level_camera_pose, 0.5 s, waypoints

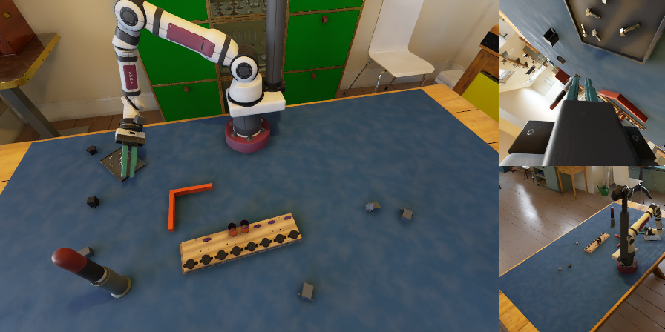R -395 556 443, 3 46 -89, 77 55 31, 11. Camera 614, -2 77 64, 100 3 0
R401639361503546411577555531011

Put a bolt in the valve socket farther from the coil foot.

R396640367471535411593532482011
